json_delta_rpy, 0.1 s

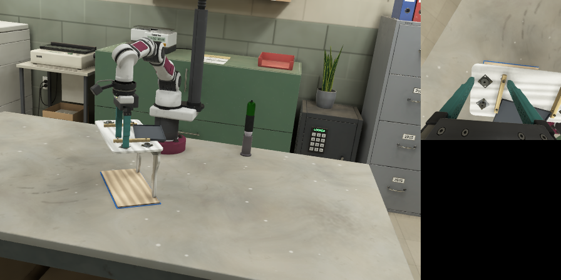R 544 11 213, 0 -1 -100, -82 -57 1, 76. Camera 1778 473 669, -94 -15 -32, -19 98 9

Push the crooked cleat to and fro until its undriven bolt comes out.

{"arm": {"position": {"x": -1.2, "y": -0.5, "z": 5.0}}}
